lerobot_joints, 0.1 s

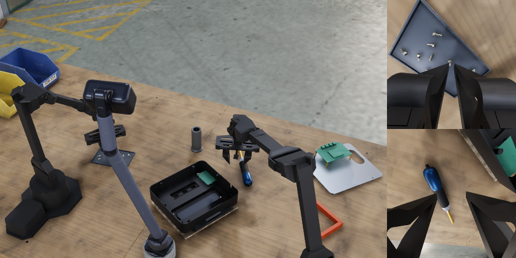R joints 49 26 78 -4 68 31, 405 -99 99, 15 6 -99, -32 95 1, 46. L joints 17 -3 134 0 49 65, 317 394 28, -1 0 -100, -75 67 1, 8. Camera -810 -521 1282, 70 34 -63, 42 -91 -2
{"right_j1.pos": 48.7, "right_j2.pos": 26.1, "right_j3.pos": 77.6, "right_j4.pos": -4.2, "right_j5.pos": 68.0, "right_j6.pos": 31.4, "right_grip.pos": 69, "left_j1.pos": 16.5, "left_j2.pos": -2.8, "left_j3.pos": 134.3, "left_j4.pos": -0.1, "left_j5.pos": 48.9, "left_j6.pos": 64.7, "left_grip.pos": 12}

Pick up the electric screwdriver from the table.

{"right_j1.pos": 45.4, "right_j2.pos": 25.6, "right_j3.pos": 82.3, "right_j4.pos": -5.2, "right_j5.pos": 57.9, "right_j6.pos": 21.1, "right_grip.pos": 70, "left_j1.pos": 16.5, "left_j2.pos": -2.8, "left_j3.pos": 134.3, "left_j4.pos": -0.1, "left_j5.pos": 48.9, "left_j6.pos": 64.7, "left_grip.pos": 12}
